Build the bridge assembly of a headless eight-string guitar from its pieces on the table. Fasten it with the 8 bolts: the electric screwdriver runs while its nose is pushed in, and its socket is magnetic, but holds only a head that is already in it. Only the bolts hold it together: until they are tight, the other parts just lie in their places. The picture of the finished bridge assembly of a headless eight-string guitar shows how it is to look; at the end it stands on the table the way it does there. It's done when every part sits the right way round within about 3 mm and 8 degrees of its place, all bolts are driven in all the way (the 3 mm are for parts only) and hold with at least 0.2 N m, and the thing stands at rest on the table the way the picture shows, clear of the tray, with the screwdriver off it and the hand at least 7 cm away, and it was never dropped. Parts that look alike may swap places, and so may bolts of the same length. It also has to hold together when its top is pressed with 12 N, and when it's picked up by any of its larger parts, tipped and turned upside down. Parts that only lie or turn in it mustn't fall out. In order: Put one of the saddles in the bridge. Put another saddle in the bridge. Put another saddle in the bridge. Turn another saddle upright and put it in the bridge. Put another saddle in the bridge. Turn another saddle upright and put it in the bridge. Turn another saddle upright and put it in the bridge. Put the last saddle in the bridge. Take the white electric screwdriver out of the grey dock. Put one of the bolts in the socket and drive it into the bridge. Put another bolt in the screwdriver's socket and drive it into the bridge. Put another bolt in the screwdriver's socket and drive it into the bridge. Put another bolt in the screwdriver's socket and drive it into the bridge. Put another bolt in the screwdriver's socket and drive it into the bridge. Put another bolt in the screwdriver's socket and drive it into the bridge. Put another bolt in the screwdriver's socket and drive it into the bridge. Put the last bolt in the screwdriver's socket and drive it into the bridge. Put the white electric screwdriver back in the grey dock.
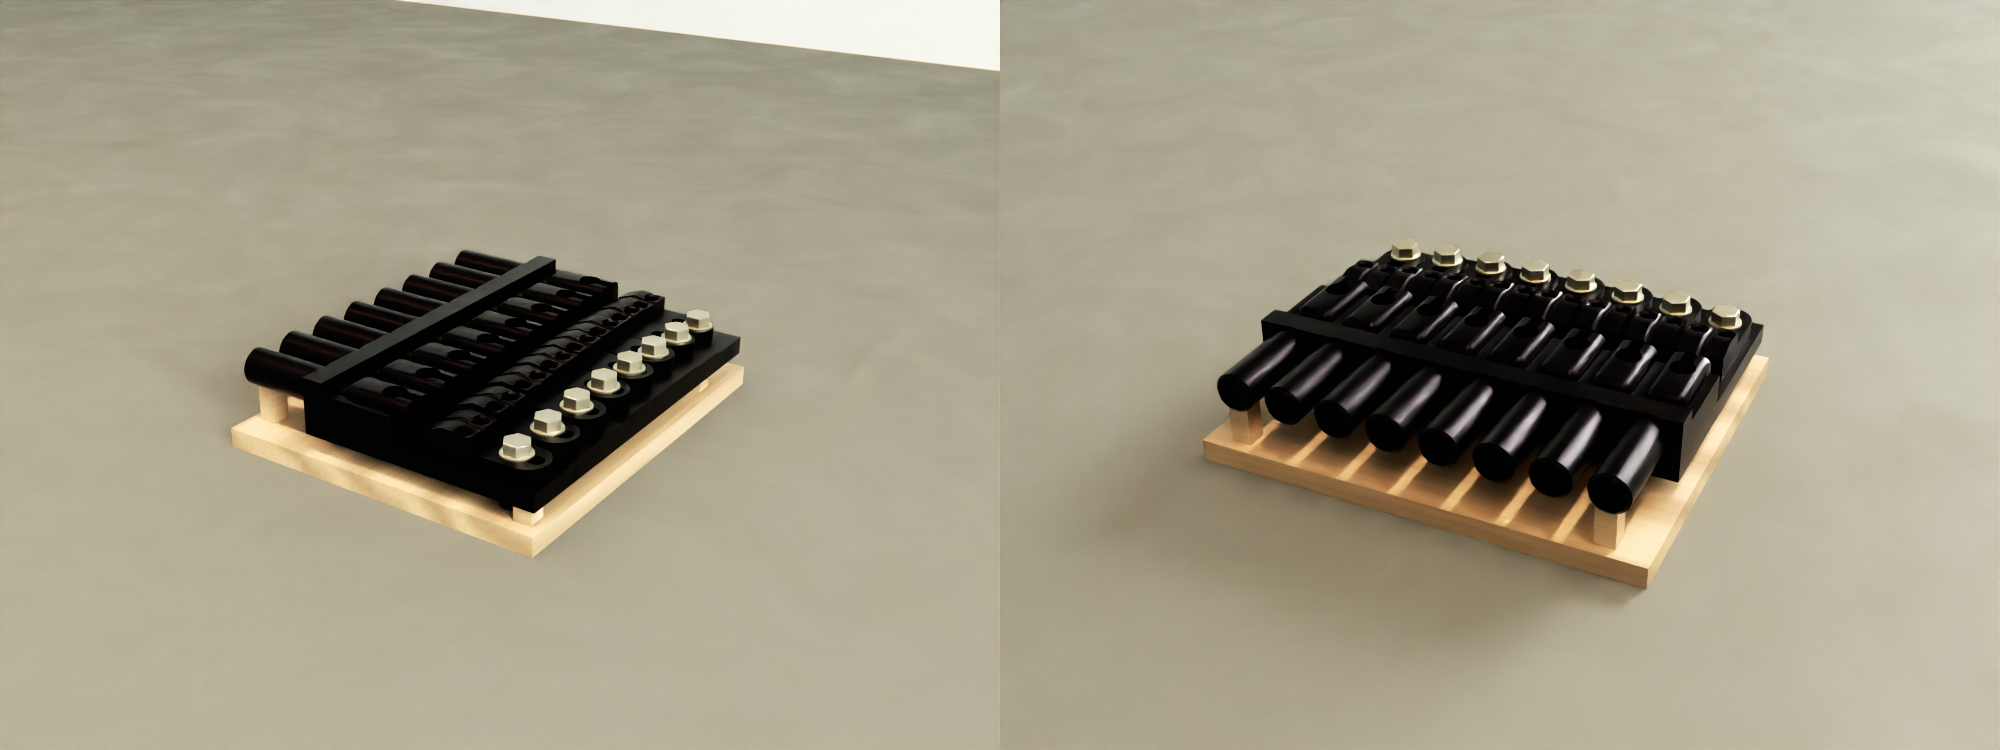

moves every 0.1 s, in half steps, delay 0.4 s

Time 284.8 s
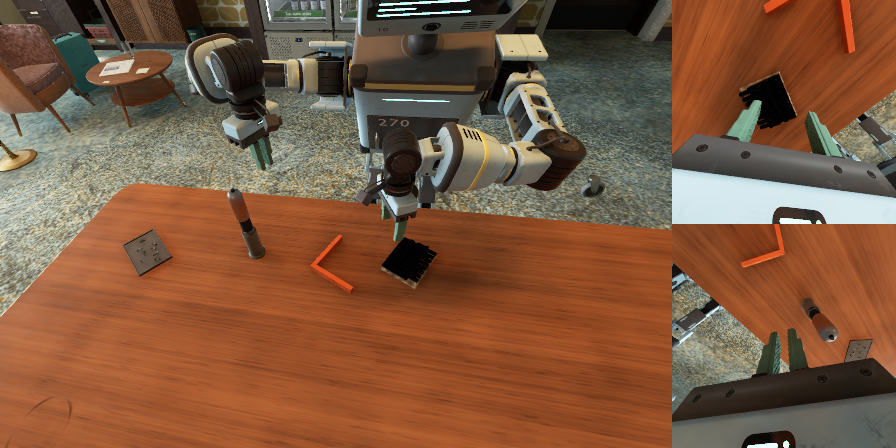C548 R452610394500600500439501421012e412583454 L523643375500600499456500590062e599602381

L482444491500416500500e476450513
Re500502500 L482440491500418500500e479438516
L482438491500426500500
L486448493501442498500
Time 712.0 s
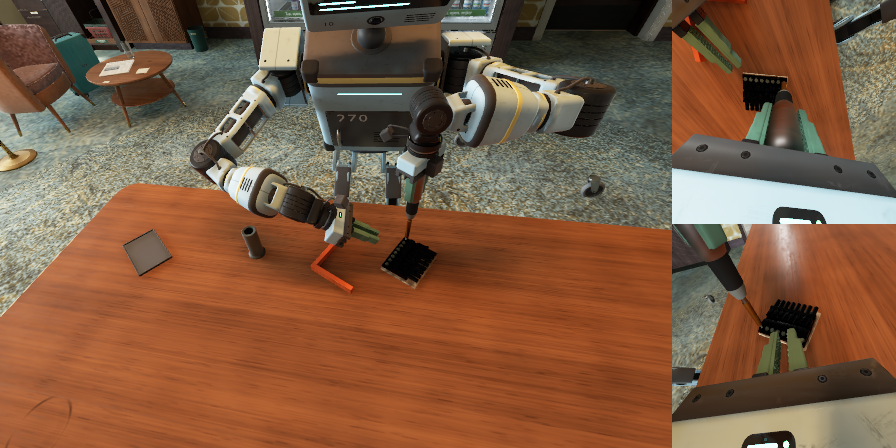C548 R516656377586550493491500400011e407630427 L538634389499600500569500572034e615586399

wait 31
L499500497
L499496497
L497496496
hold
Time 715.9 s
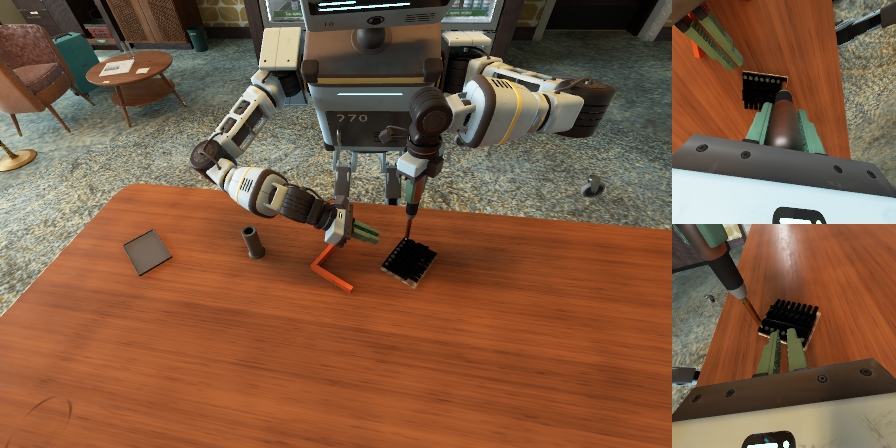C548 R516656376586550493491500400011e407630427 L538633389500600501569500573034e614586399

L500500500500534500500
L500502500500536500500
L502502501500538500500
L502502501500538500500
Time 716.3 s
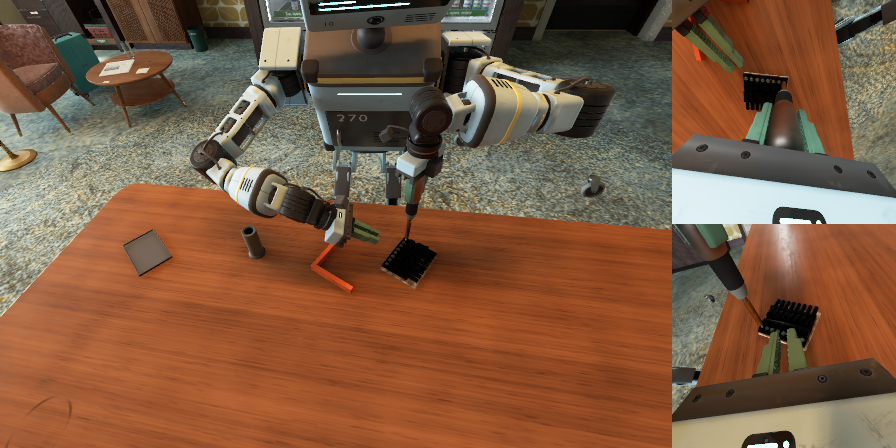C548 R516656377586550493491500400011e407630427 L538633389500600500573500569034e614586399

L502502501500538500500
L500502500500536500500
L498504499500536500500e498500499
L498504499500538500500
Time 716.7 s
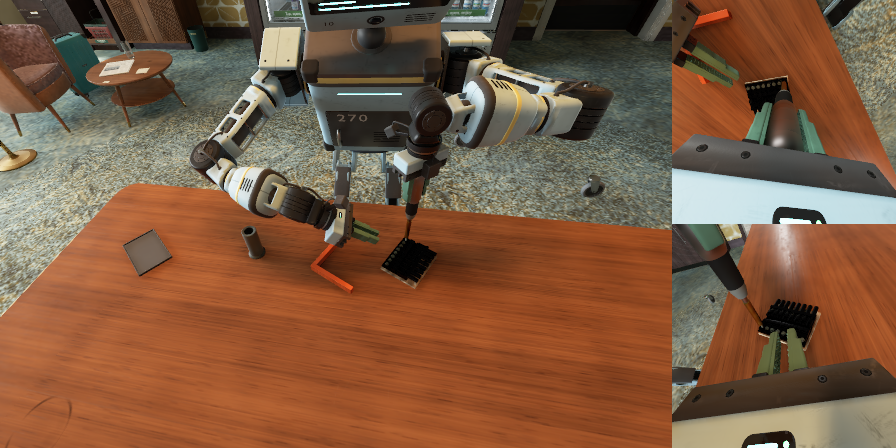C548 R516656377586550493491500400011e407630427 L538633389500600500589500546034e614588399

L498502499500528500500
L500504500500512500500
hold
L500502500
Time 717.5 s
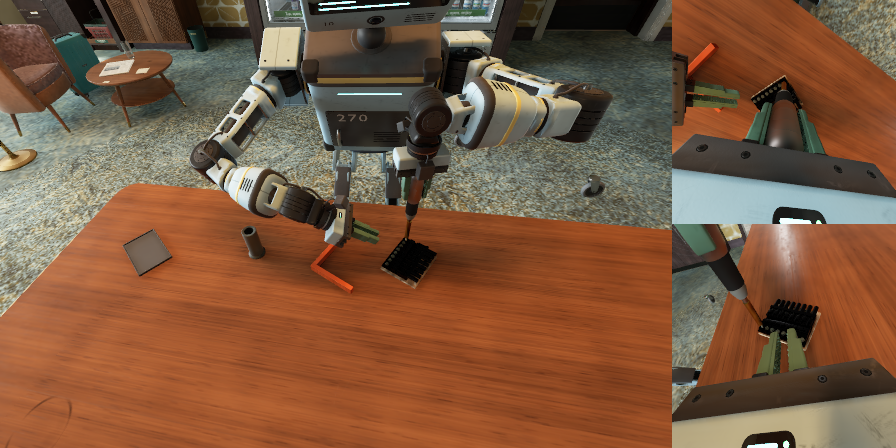C548 R516656377586550493491500400011e407630427 L538633389500600500599500511034e614589398

hold
hold
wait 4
L502500501
L502496501
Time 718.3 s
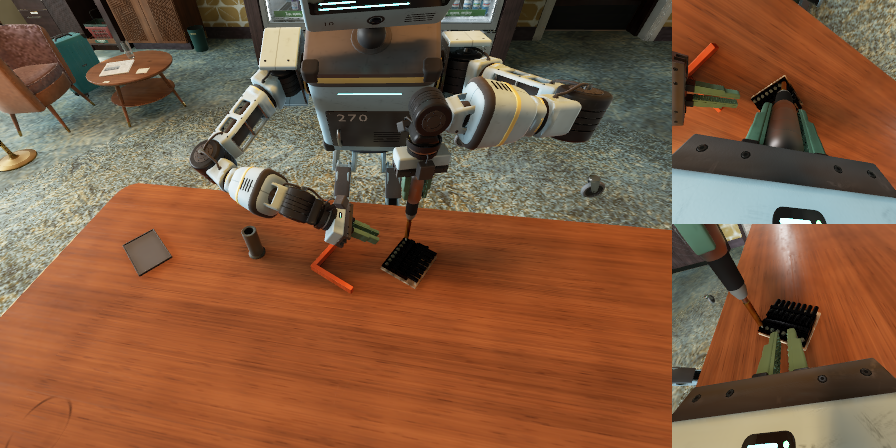C548 R516656377586550493491500400011e407630427 L538634389500600500599500511034e614589398

L501498503
hold
L500500500
L500500500500496500500
L502502501500484500500
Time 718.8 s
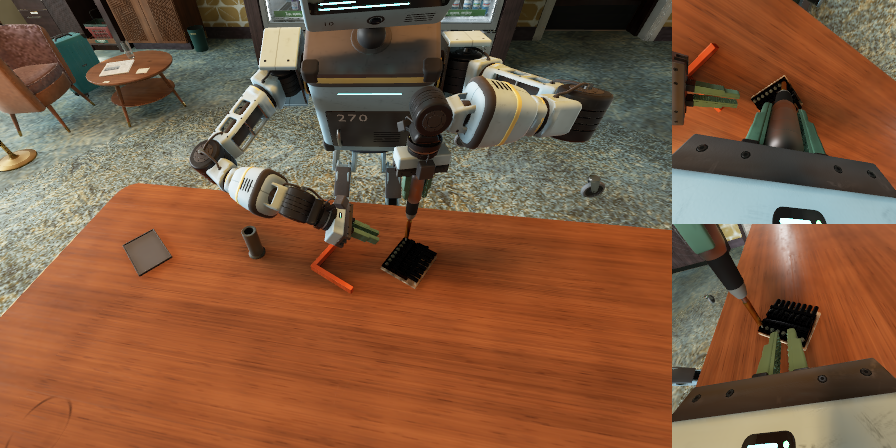C548 R516656376586550493491500400011e407630427 L538633389500600500599500511034e614589399

L502502501500470500500
L500502500500464500500
L498502499500462500500
L498502499500462500500
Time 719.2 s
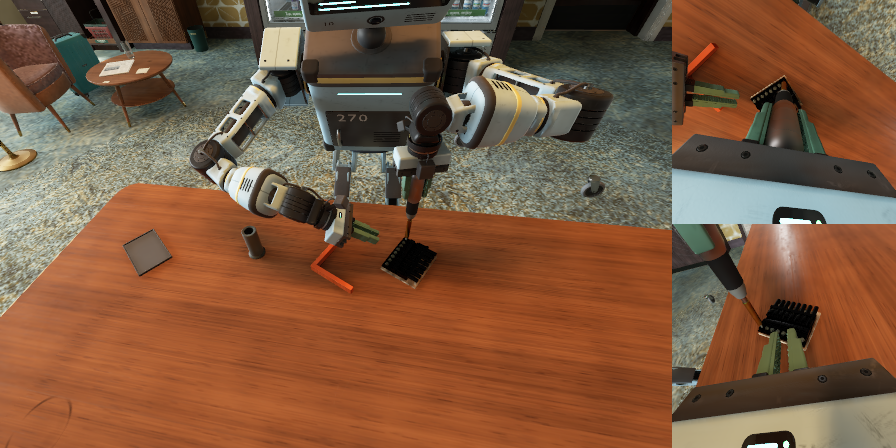C548 R516656377586550493491500400011e407630427 L538633389500600500599500512034e614589399

L499504497500462500500
L501504498500464500500e502492501
L500504500500464500500
L500504500498462499500
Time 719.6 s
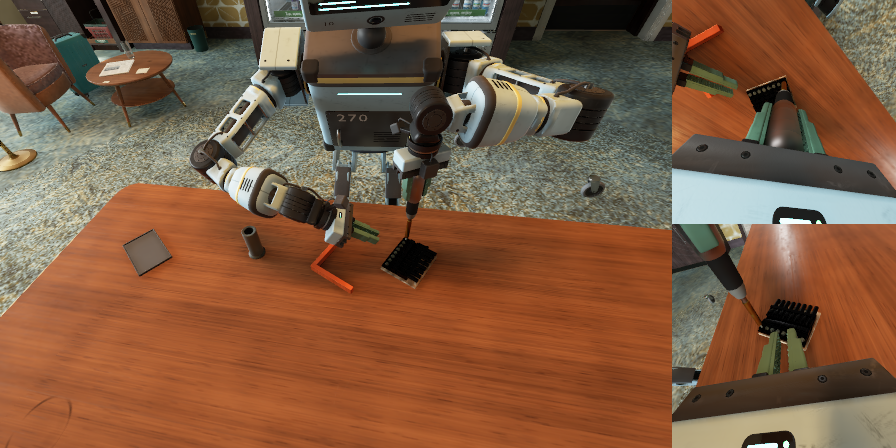C548 R516656377586550493491500400011e407630427 L538633390500600500593500536034e614588399

L500502500498466499500
L501504498500480500500
hold
hold
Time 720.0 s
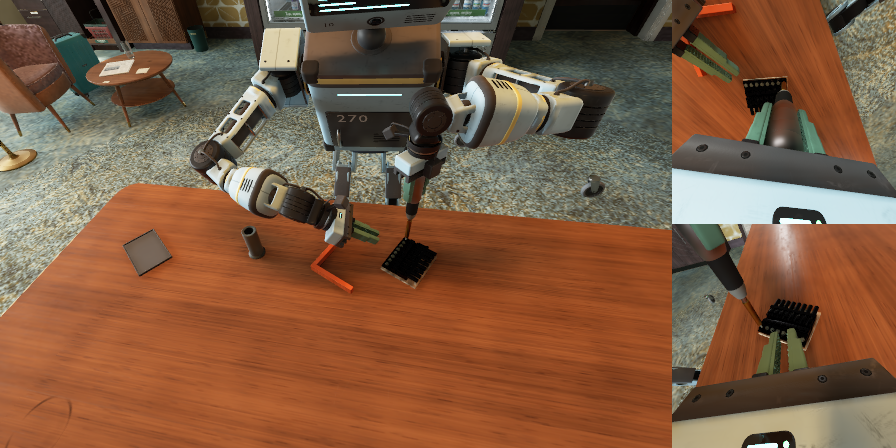C548 R516656377586550493491500400011e407630427 L538634389500600501578500563034e614587399

hold
hold
hold
hold
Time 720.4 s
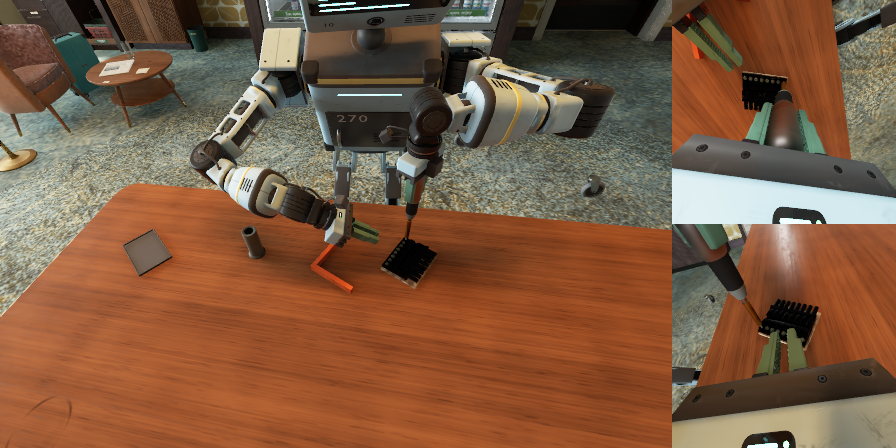C548 R516656377586550493491500400011e407630427 L538634389500600501569500572034e614587399

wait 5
L500502500
L499498497
L499496497
L499498497
hold
L498500499
L498500499497506501500
L498502499497520501500
L499502497499532502500
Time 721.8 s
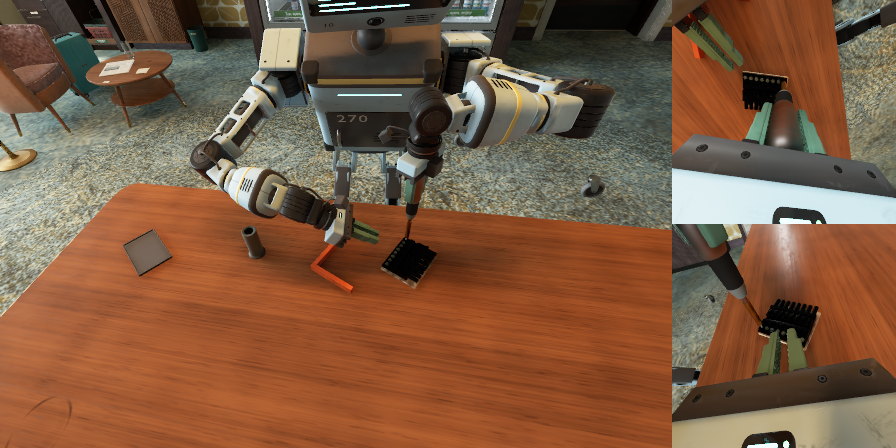C548 R516656376586550493491500400011e407630427 L538633389500600501569499572034e614587399

L501502498499536502500
L501502498499538502500
L500502500497538501500e504500502
L499504502497538501500
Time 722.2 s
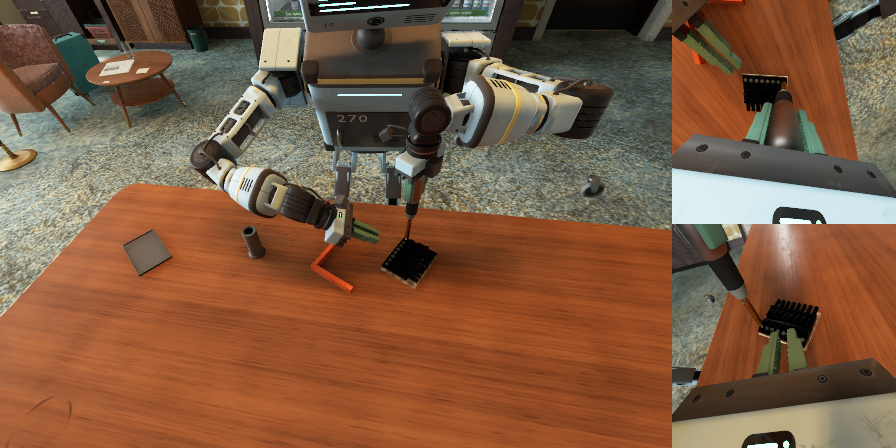C548 R516656377586550493491500400011e407630427 L538633389500600501578499563034e614587399

L498504499499538502500
L499504497499536502500
L499504497499536502500
L498504499499532502500
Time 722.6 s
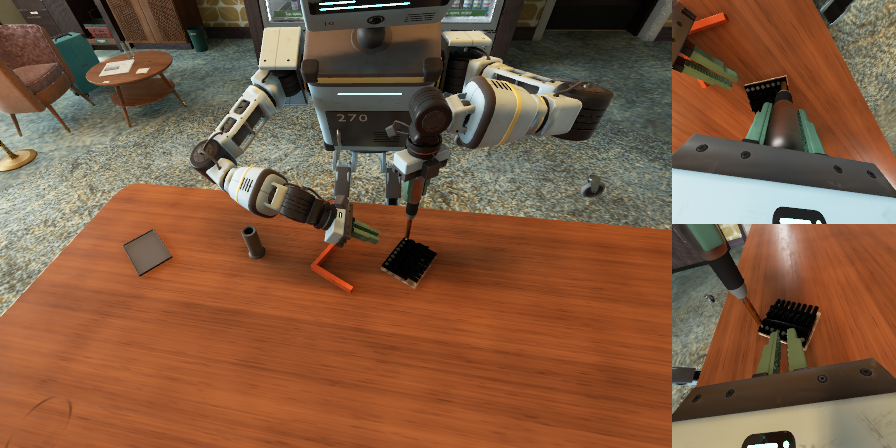C548 R516656376586550493491500400011e407630427 L538633389500600500592500538034e614588399

L498502499499518502500
hold
hold
L498504499
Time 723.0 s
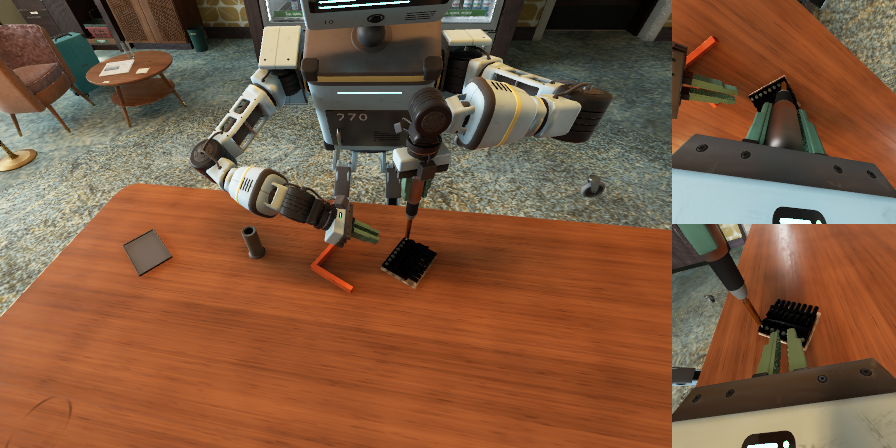C548 R516656377586550493491500400011e407630427 L538634389500600501599500513034e614589398

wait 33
L498502499
L498500499
L497496501
hold
hold
L498500499
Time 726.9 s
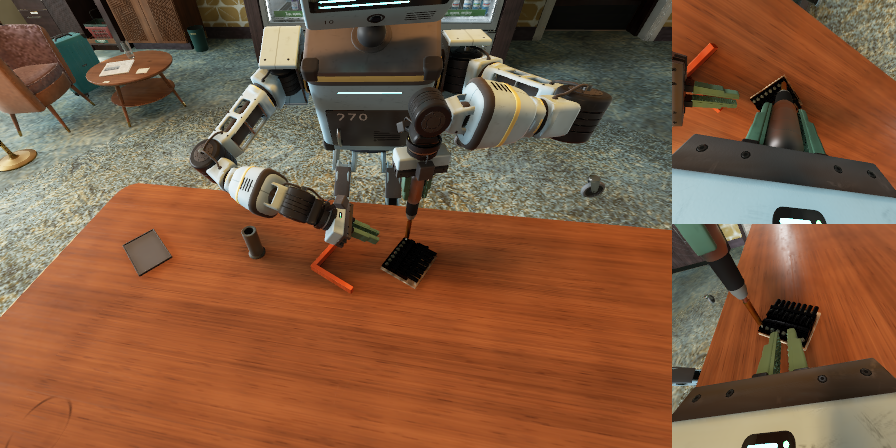C548 R516656377586550493491500400011e407630427 L538634389501600501599499511034e614589398

L498500499499496502500
L500500500499484502500
L499502502499470502500
L497502501499464502500e502492501
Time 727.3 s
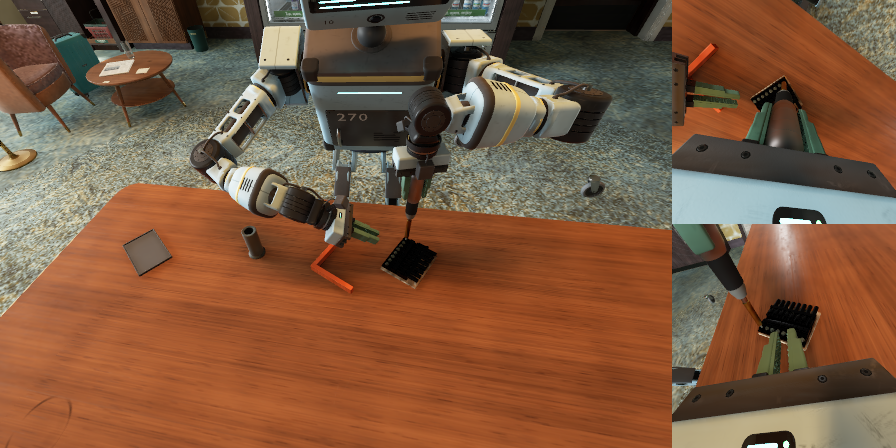C548 R516656377586550493491500400011e407630427 L538633389500600501599500511034e614589398

L496502498499464502500
L496502498499462502500
L499500497499462502500
L499502497499464502500
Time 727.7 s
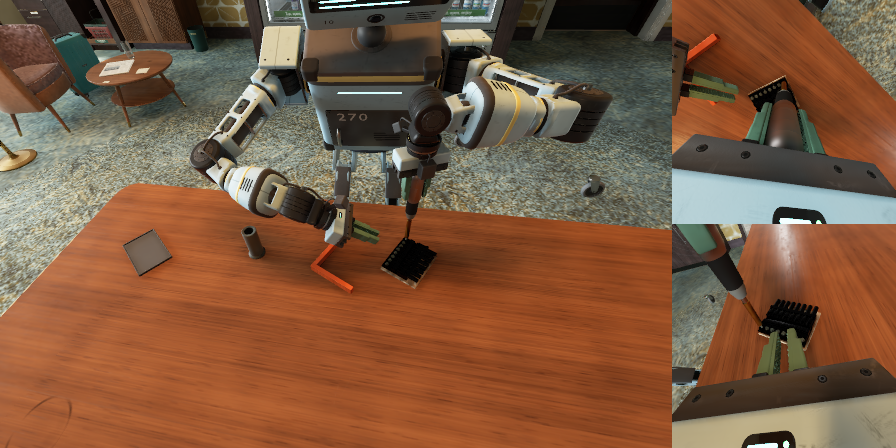C548 R516656376586550493491500400011e407630427 L538633389500600500596500529034e614588398

L501504498499462502500
L500504500497462501500
L498504499497466501500
L498504499499478502500
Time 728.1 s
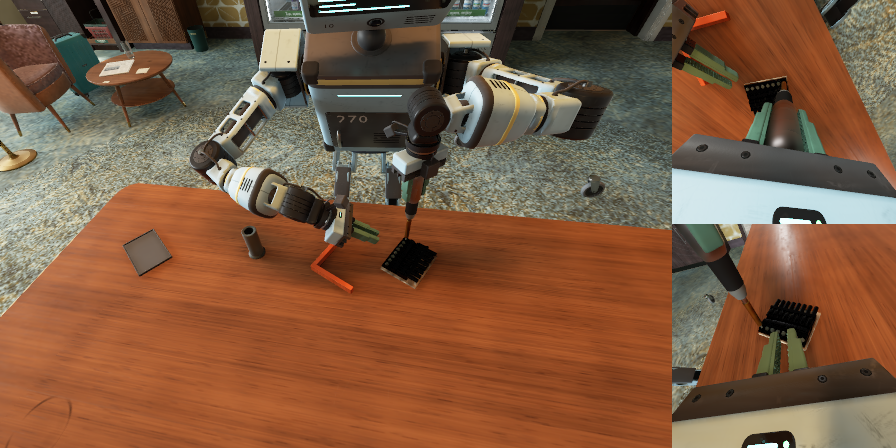C548 R516656377586550493491500400011e407631426 L538633389500600501584499554034e614587398

hold
hold
hold
hold
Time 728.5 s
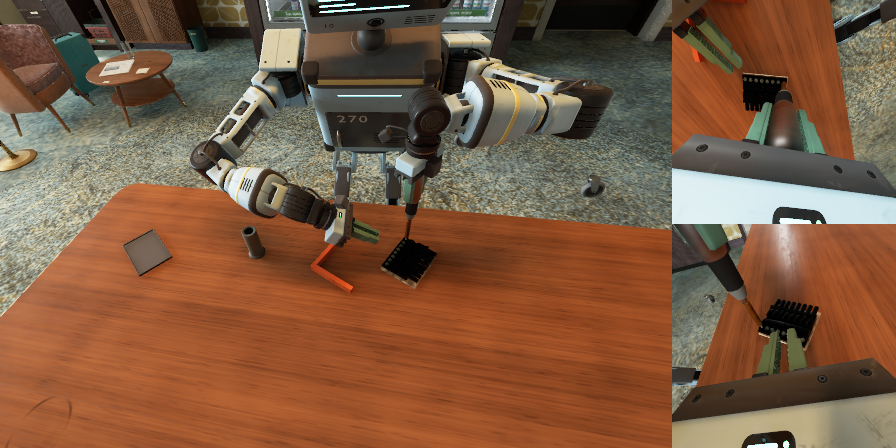C548 R516656377586550493491500400011e407631426 L538634389500600501569499572034e614587399

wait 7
L498498499
L498492499
L498486499
L502480501
L502484501
L500492500
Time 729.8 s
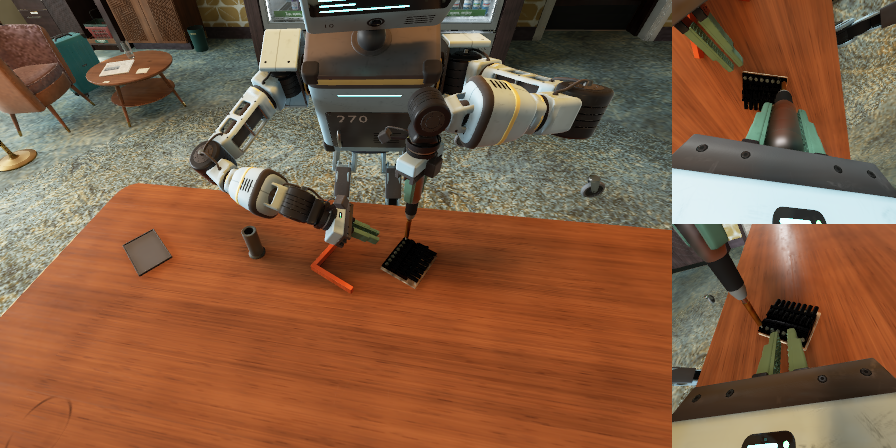C548 R516656377586550493491500400011e407631426 L537633389500600501569500573034e614587399

hold
hold
hold
hold
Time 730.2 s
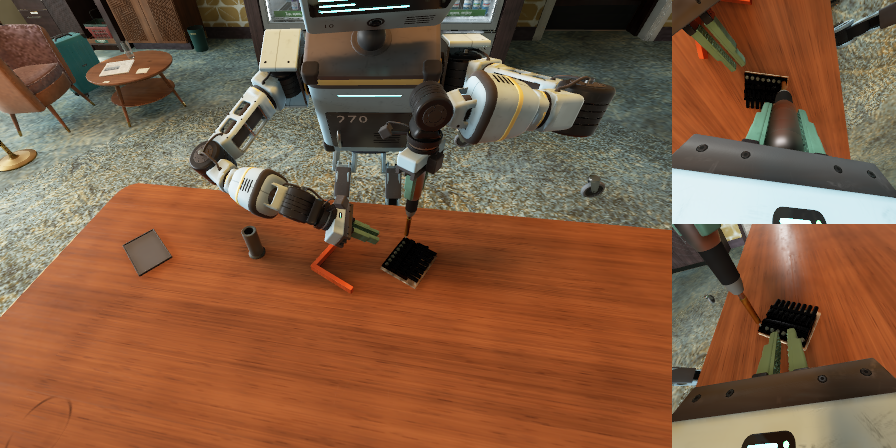C548 R516656377586550493491500400011e407631426 L538631389499600500569500572034e614586399

hold
hold
hold
hold
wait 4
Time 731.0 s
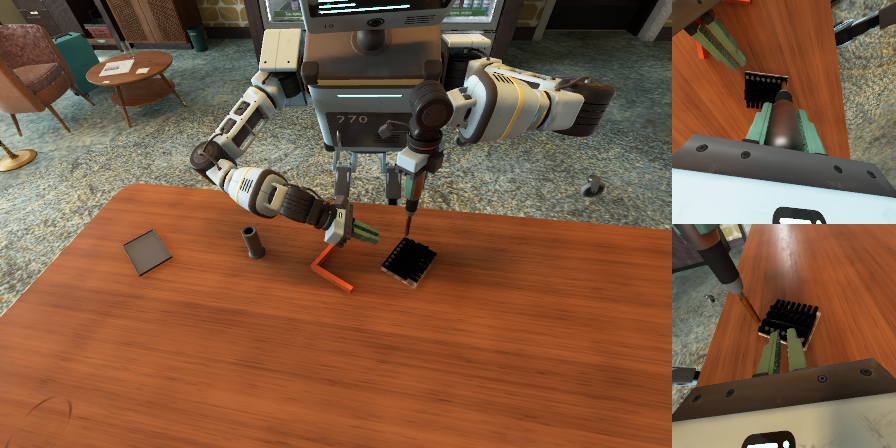C548 R516656376586550493491500400011e407631426 L538631389499600500569500572034e614586399

hold
hold
hold
hold
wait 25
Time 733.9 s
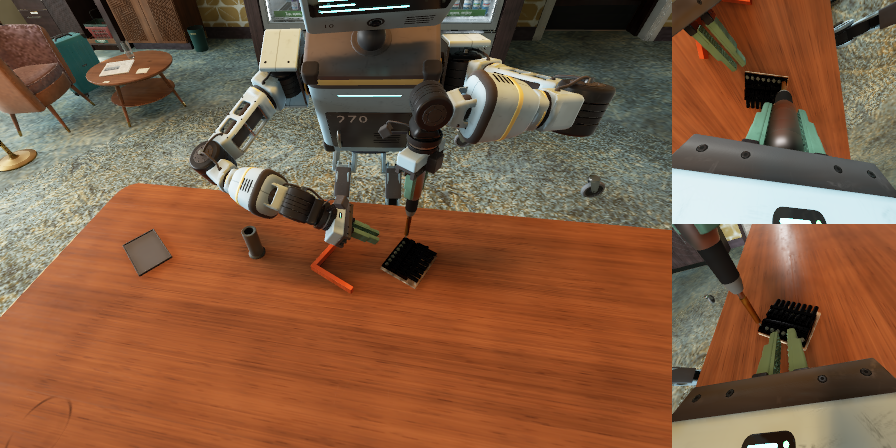C548 R516656376586550493491500400011e407631426 L538631389499600500569500572034e614586399

hold
hold
hold
hold
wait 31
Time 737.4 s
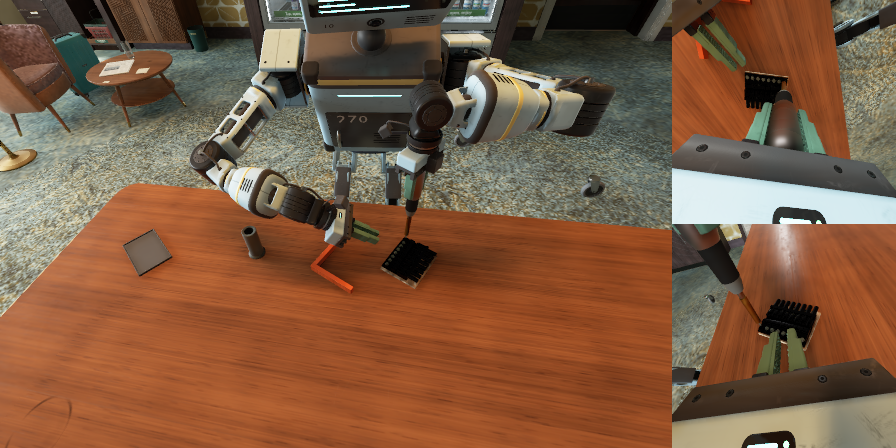C548 R516656376586550493491500400011e407631426 L538631389499600500569500572034e614586399

hold
hold
hold
hold
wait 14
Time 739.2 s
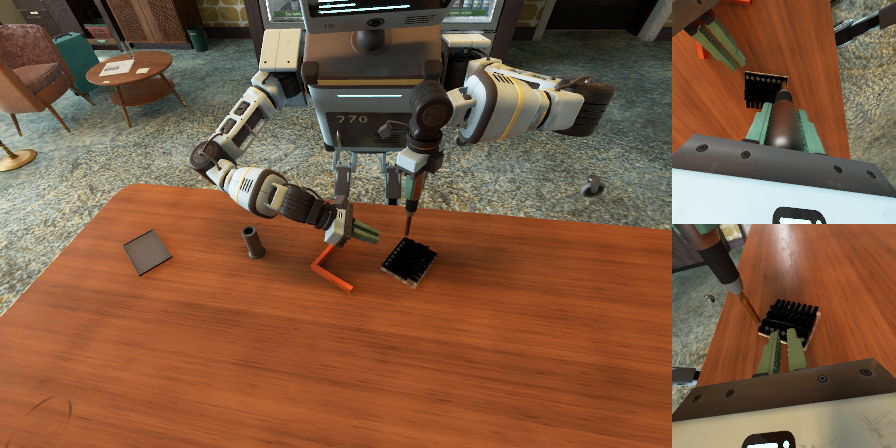C548 R516656376586550493491500400011e407631426 L538631389499600500569500572034e614586399

hold
hold
hold
hold
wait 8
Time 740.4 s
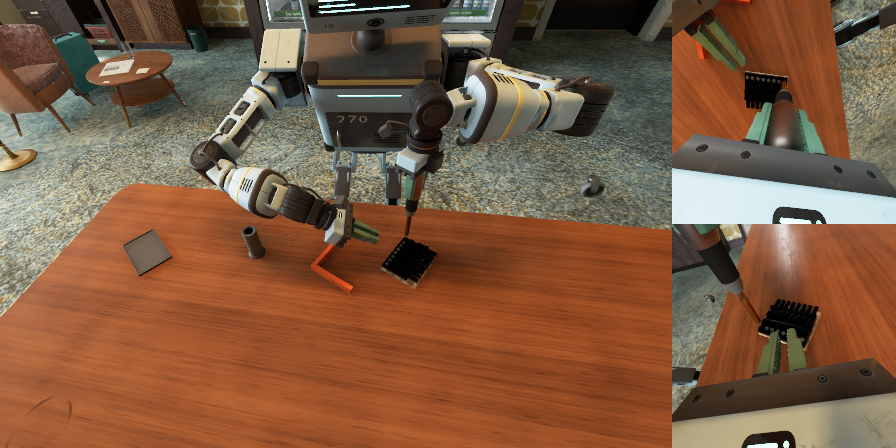C548 R516656376586550493491500400011e407631426 L538631389499600500569500572034e614586399

hold
hold
hold
hold
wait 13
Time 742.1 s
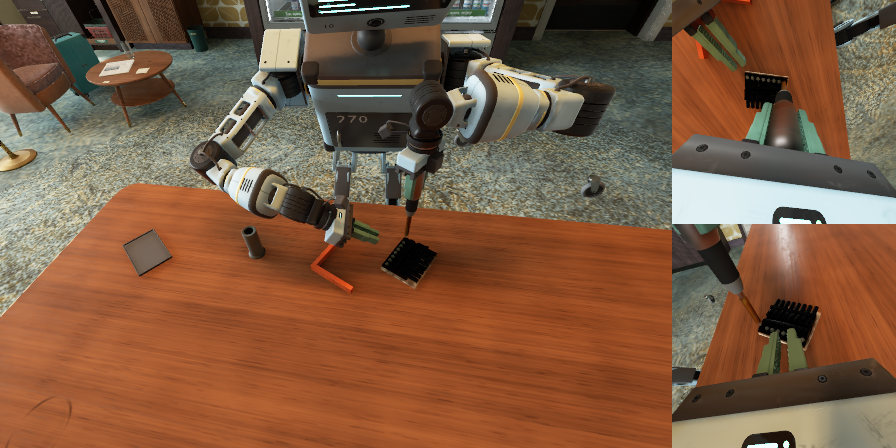C548 R516656376586550493491500400011e407631426 L538631389499600500569500572034e614586399

hold
hold
hold
hold
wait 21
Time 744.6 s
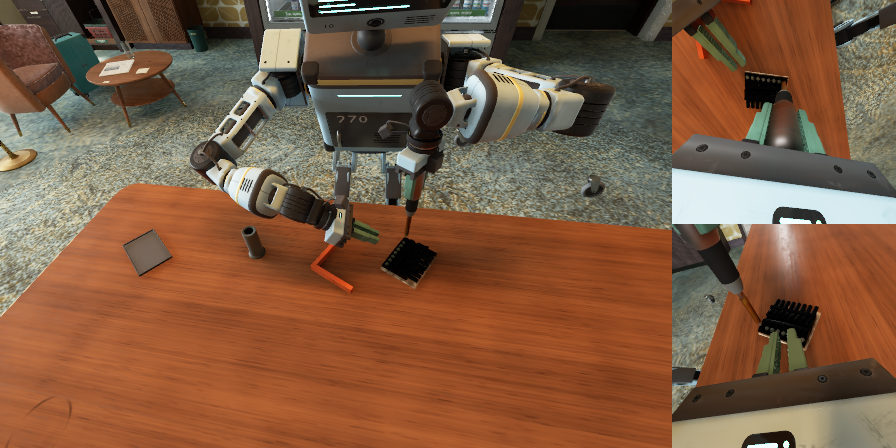C548 R516656376586550493491500400011e407631426 L538631389499600500569500572034e614586399

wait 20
R502500501
R509504500
R521512502500500500489
R542522505
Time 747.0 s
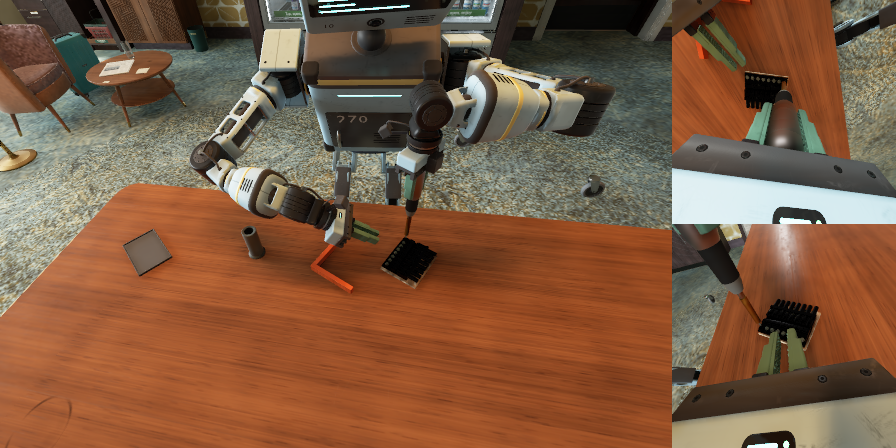C548 R516656376586550493491500400011e407631426 L538631389499600500569500572034e614586399

R562530505
R576536504
R583538503500498500500
R574534498e563514480
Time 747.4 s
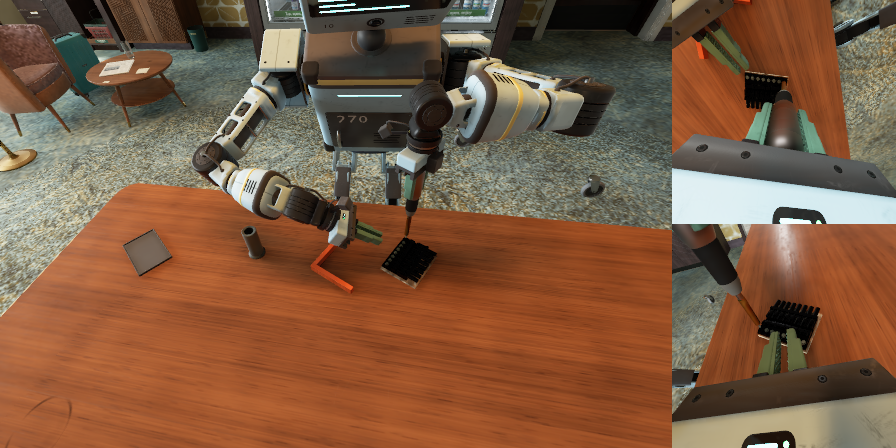C548 R519658377586550493491500400003e408631426 L537631389499600500569500572034e614586399

R557528497
R538522496
R523522498
R512516497
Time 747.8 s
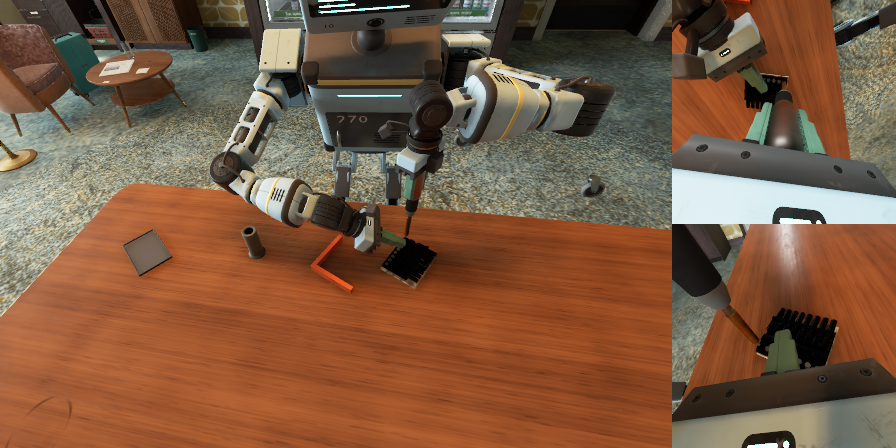C548 R536666378586550494493500400000e420636421 L538631389499600500569500572034e614586399

R507516499
hold
hold
hold
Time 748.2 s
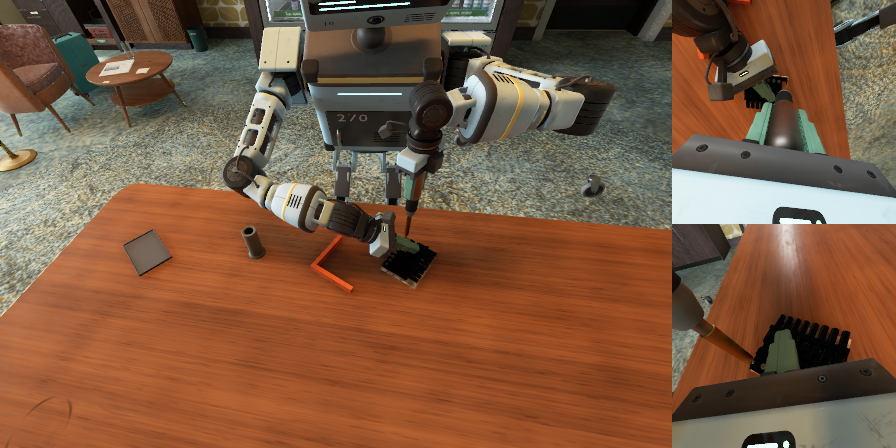C548 R543671377586550494493500400000e429638419 L537631389499600500569500572034e614585399

hold
hold
hold
hold
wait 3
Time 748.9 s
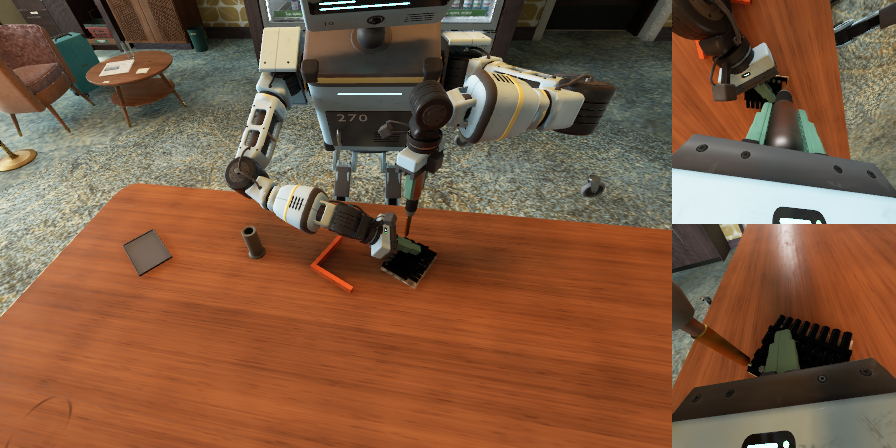C548 R544671377587549493492500400000e430639419 L537631389499600500569500572034e614585399

hold
hold
hold
hold
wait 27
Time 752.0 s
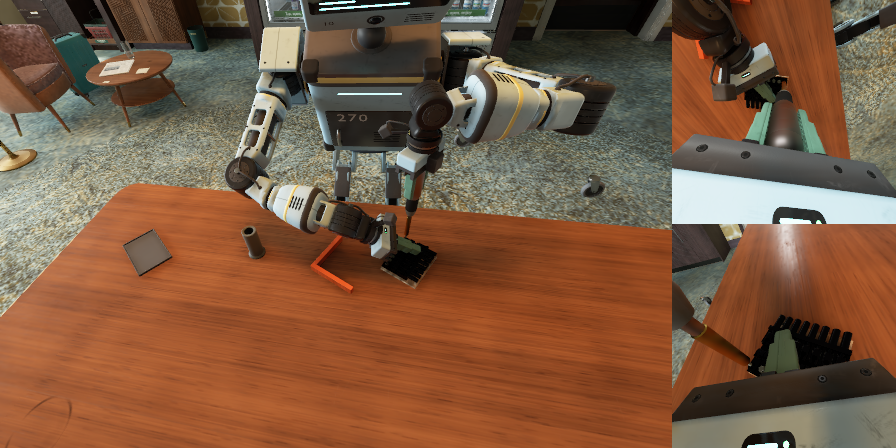C548 R544671377587549493492500400000e430639419 L537631389499600500569500572034e614585399

hold
hold
hold
hold
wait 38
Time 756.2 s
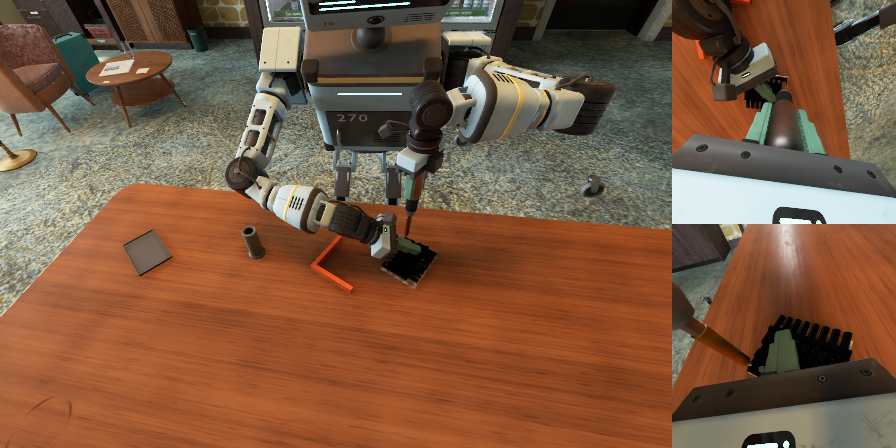C548 R544671377587549493492500400000e430639419 L537631389499600500569500572034e614585399

hold
hold
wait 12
L502502501
L502504501
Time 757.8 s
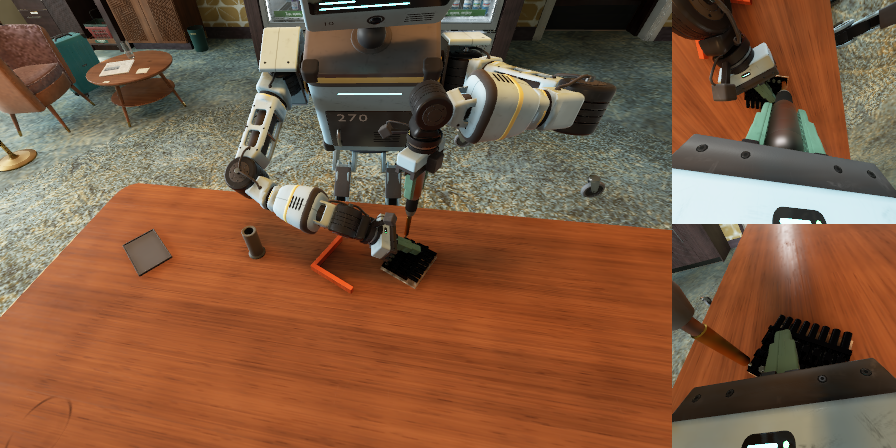C548 R544671377587549493492500400000e430639419 L537631389499600500569500572034e614585399

L503506499
L503506499
L502504501
L500502500
hold
